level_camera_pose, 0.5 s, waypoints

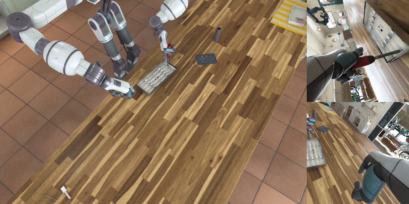R -168 1185 745, 0 100 0, 100 0 -8, 17, tips 25 32 133, 26 85 135, 9 55 93. L 168 1291 1169, 88 39 -27, 30 -1 95, 0, tips 84 -118 98, 32 -40 84, 7 -40 73. Base. Camera 1469, 0 86 51, 100 0 0
R458796436500600500600500492017t500500500i500500500m500500500 L542823542588539473530499595000t500500500i500500500m500500500 B500500500

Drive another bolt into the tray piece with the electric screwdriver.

Rm500499500 L542822542588539473530500595000t499500501i500498495m500493497
